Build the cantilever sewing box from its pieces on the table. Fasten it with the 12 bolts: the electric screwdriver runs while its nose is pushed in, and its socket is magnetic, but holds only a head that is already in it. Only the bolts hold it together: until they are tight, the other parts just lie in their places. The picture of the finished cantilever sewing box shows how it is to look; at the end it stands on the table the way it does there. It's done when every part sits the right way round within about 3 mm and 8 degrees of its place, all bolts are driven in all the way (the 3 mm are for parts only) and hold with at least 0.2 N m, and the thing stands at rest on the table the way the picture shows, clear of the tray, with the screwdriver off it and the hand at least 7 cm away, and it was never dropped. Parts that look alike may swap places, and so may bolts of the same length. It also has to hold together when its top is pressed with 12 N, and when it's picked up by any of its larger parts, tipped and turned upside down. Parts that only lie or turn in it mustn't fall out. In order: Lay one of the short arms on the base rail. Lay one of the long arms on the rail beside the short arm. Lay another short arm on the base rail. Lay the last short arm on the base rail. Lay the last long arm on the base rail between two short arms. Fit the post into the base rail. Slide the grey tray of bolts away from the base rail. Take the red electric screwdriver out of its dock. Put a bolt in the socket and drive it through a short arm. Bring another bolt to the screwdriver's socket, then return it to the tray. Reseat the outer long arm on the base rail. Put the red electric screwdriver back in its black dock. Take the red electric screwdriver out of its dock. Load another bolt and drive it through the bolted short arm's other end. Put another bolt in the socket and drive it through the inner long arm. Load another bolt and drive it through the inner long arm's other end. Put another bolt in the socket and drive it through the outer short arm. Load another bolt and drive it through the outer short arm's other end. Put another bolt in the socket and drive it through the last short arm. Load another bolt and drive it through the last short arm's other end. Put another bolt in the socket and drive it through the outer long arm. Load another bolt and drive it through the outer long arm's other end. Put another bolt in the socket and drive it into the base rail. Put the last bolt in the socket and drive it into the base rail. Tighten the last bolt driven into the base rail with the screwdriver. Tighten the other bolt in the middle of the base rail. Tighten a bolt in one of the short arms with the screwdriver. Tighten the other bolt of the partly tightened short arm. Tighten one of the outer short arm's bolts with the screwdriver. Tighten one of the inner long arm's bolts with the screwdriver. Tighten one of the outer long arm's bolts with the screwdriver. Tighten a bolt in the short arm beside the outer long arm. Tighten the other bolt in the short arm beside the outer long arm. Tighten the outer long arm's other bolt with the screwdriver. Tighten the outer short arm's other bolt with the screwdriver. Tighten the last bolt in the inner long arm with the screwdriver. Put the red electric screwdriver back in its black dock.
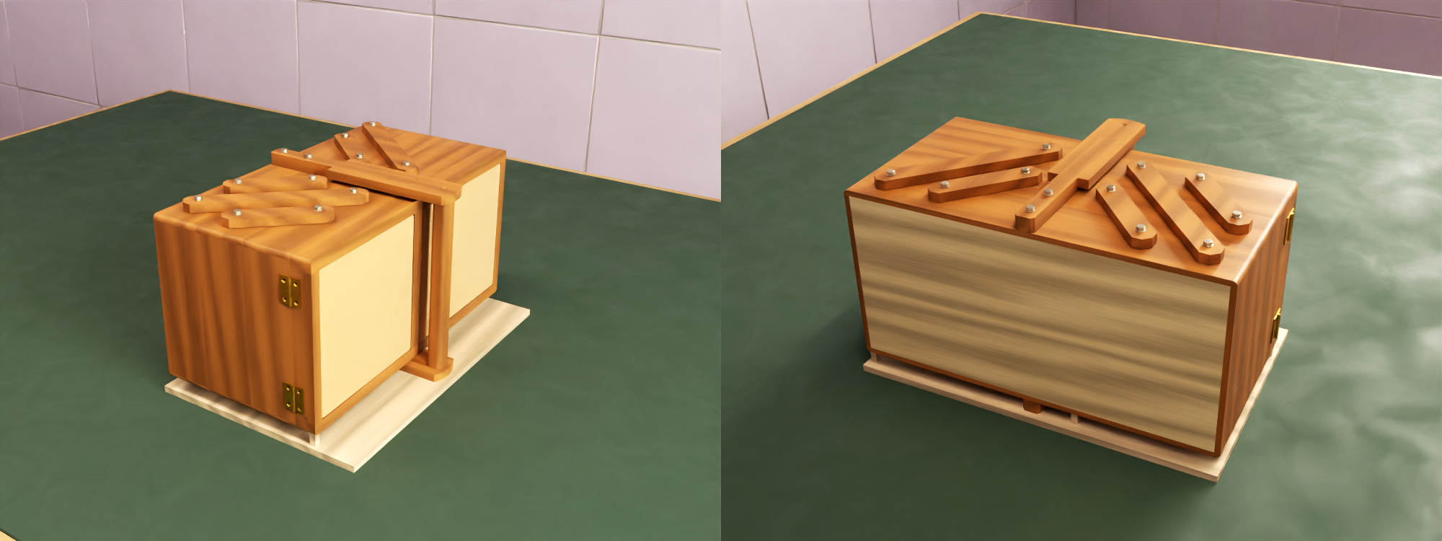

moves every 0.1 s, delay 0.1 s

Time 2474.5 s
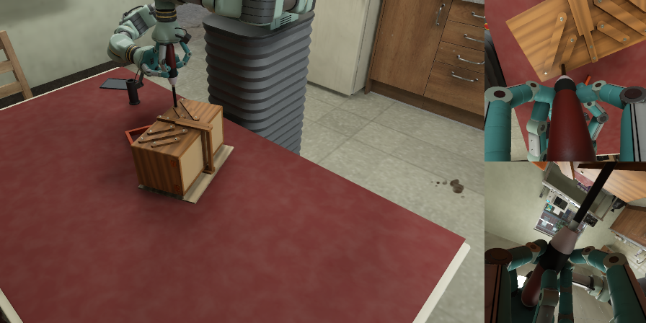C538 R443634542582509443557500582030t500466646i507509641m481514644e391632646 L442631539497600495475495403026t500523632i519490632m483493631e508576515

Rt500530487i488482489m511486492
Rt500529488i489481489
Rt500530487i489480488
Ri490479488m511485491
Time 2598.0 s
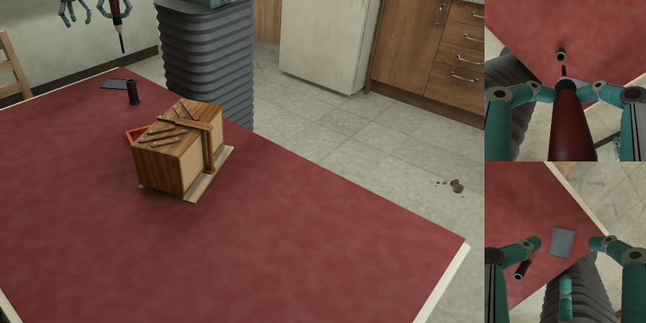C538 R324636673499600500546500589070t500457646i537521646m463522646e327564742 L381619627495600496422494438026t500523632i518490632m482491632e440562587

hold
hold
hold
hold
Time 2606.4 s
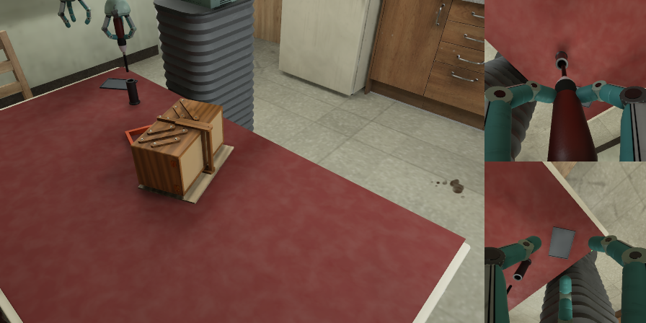C538 R323637673500600500546500589070t500457646i537521646m463522646e327564743 L382639626496600496422494437026t500523632i518490632m482491632e439576584

L504527506
L503532506
L502535504
L502536502
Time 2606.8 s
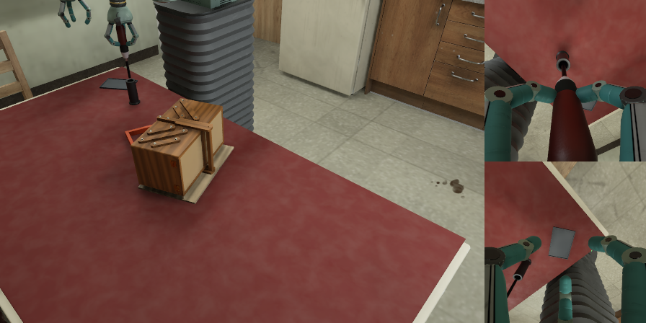C538 R323637673500600500546500589070t500457646i537521646m463522646e327564743 L382647627496600496422494437026t500523632i518490632m482491632e438580584

L503537501
L503537500
L503536500m518511487
L503533500
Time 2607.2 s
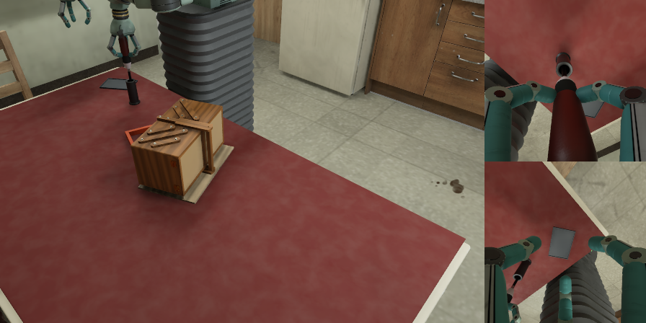C538 R323637673500600500546500589070t500457646i537521646m463522646e327564743 L383659628496600496422495437026t500523632i518490632m482491632e437588584

L502527500
L502520500
L502512500
L502506500
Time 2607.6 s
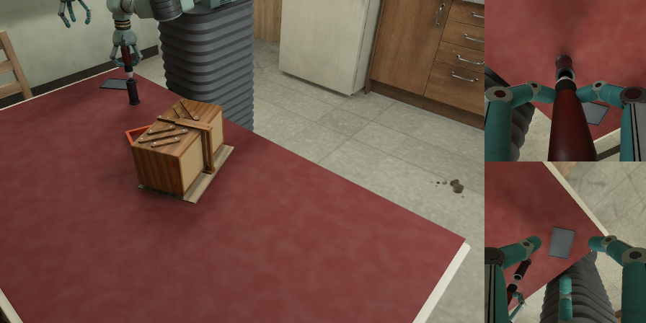C538 R323637673500600500546500589070t500457646i537521646m463522646e327564743 L383667628496600496422495437026t500523632i518490632m482491632e437595584

hold
hold
L502498500
hold
hold
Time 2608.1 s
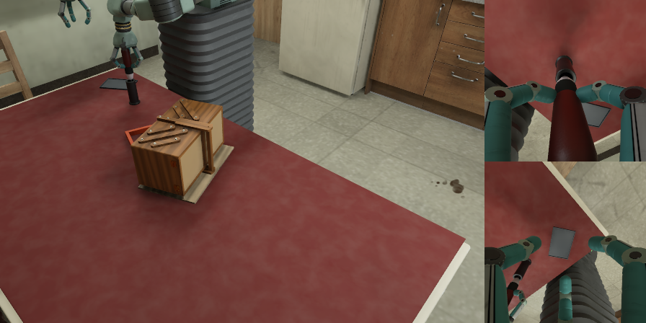C538 R323637673500600500546500589070t500457646i537521646m463522646e327564743 L383669627496600496422494437026t500523632i518490632m482491632e437596584

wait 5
L501500500t500486491
L500502501
L500504501
L500504501
L501504500
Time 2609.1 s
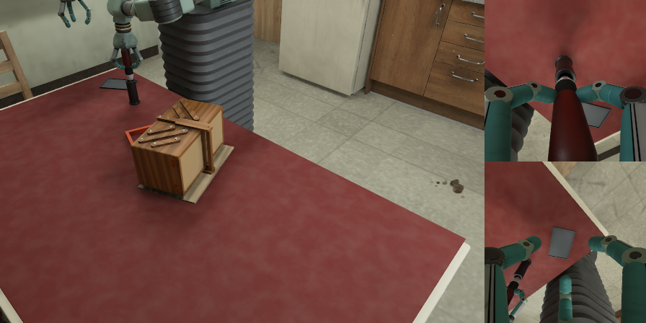C538 R323637673500600500546500589070t500457646i537521646m463522646e327564743 L383670628496600496422494438026t500523632i518490632m482491632e437597584

L501504500
L502504500
L502504500m518511486
L501504500
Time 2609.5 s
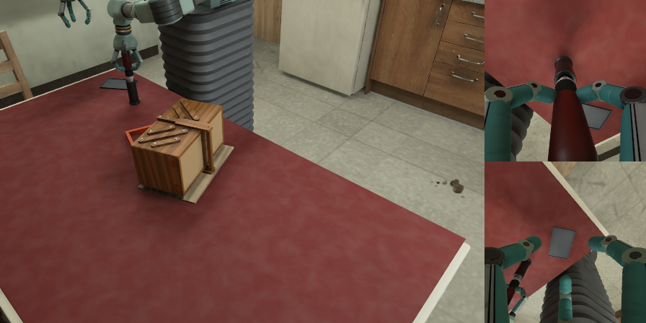C538 R323637673500600500546500589070t500457646i537521646m463522646e327564743 L383672628496600496422494437026t500523632i518490632m482491632e437598584

L501504500
L501504501
hold
L502498500
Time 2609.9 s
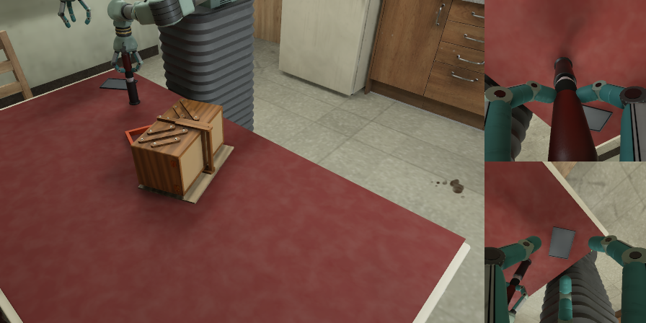C538 R323637673500600500546500589070t500457646i537521646m463522646e327564743 L382673627496600496422494437026t500523632i518490632m482491632e437599584

L502498501
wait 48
Lt500486492i482510486m518510487
Lt500493496i490505494m509505495
L502499500501501500500t500501500i499500500m501500500
Lt500502500i501499500m499499500
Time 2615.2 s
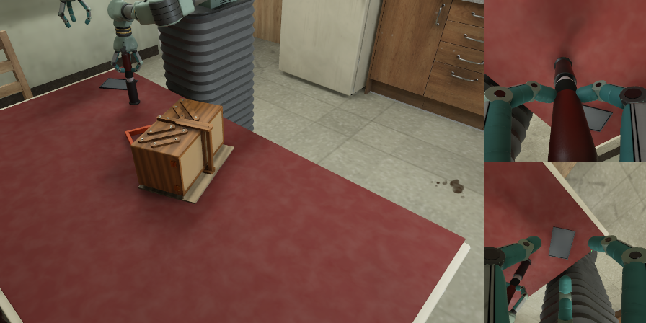C538 R323637673500600500546500589070t500457646i537521646m463522646e327564743 L382673627496600496422494437026t500523632i518490632m482491632e437599584

Lt500503500i503498500m497498500
hold
Lt500500499i501500500m499500500
Lt500507501i507496501m492495501
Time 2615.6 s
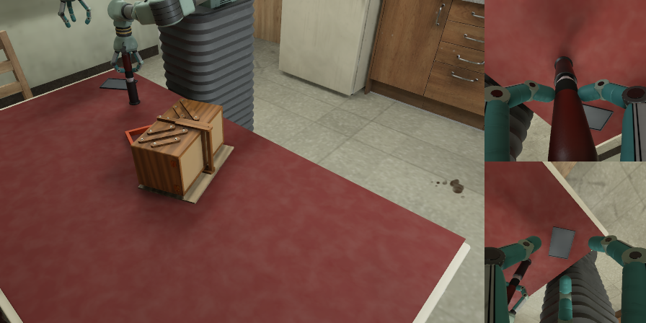C538 R323637673500600500546500589070t500457646i537521646m463522646e327564743 L383673627496600497422495438033t500526632i521489632m480489632e437599584

Lt500508503i509495503m491494503
Li508495503
hold
hold
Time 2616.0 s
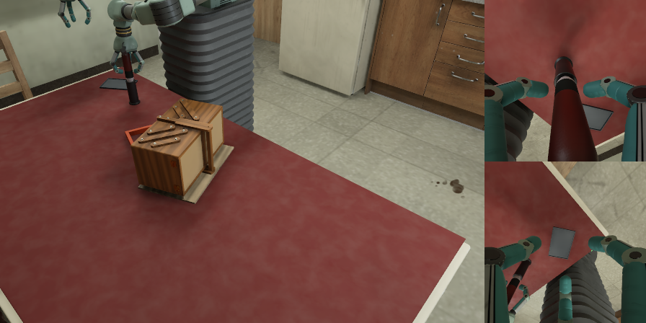C538 R323637673500600500546500589070t500457646i537521646m463522646e327564743 L382673627496600497422495438050t500534635i529484635m471484635e437599584

hold
L501498500t500503505i504497506m495497506
L502496500t500504506
L502486501
L502472501i501499501
L501457501
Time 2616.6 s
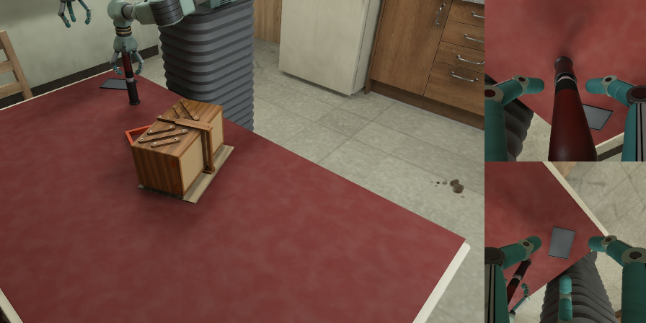C538 R323637673500600500546500589070t500457646i537521646m463522646e327564743 L383672627496600497422495438061t500538641i533481641m466481641e437599584

L501447500t500500499
L502442501
L501440501t500501500
L501445501
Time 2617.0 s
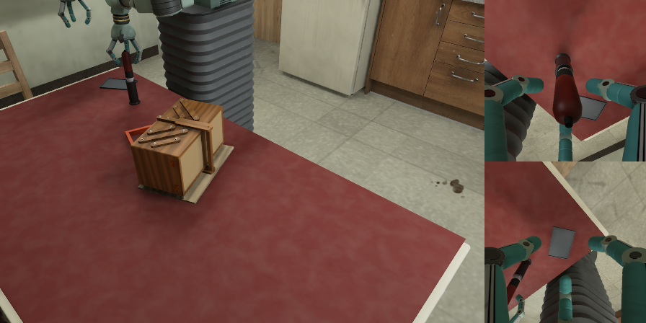C538 R323637673500600500546500589070t500457646i537521646m463522646e327564743 L382659627496600497422495438061t500538640i534480641m466481641e437590583

L501454500
L501468500
hold
hold
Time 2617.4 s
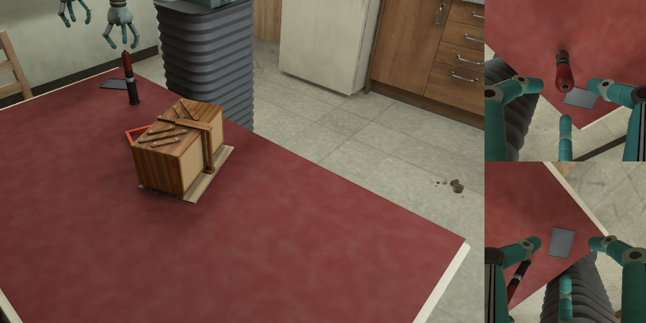C538 R323637673500600500546500589070t500457646i537521646m463522646e327564743 L382645628496600497422495438062t500539641i534480641m466481641e438579584

L502496500
hold
hold
hold
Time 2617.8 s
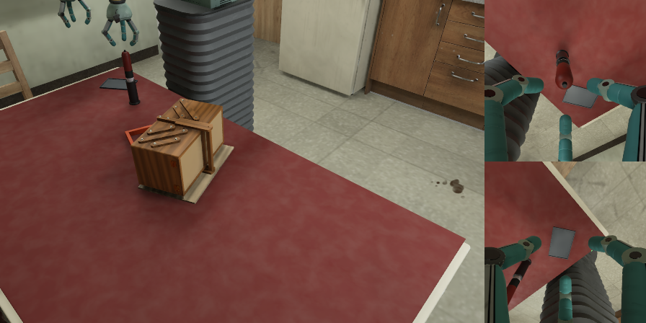C538 R323637673500600500546500589070t500457646i537521646m463522646e327564743 L382643627496600497422495438062t500539641i534480641m466481641e438578584

hold
hold
hold
hold
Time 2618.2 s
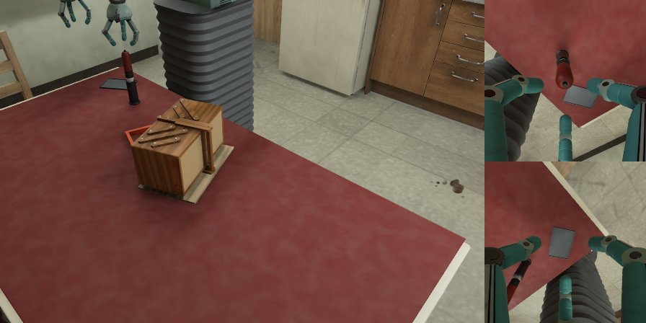C538 R323637673500600500546500589070t500457646i537521646m463522646e327564743 L382643627496600497422495438062t500539641i534480641m466481641e438578584

hold
hold
hold
hold
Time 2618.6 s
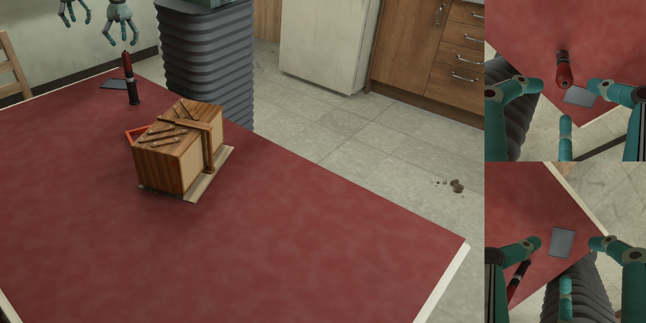C538 R323637673500600500546500589070t500457646i537521646m463522646e327564743 L382643627496600497422495438062t500539641i534480641m466481641e438578584

done
